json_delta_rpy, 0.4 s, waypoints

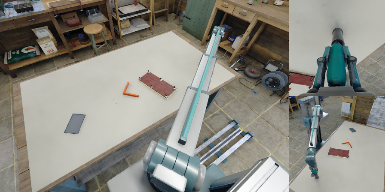R 566 -852 148, 0 1 -100, -80 -61 -1, 28. Base. Camera 18 130 902, 51 -33 -79, -54 -84 0

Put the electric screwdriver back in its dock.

{"arm": {"position": {"x": 0.3, "y": -1.3, "z": 1.4}, "rotation": {"roll": 0.1, "pitch": 0.1, "yaw": 0.0}, "grip": 0.58}}
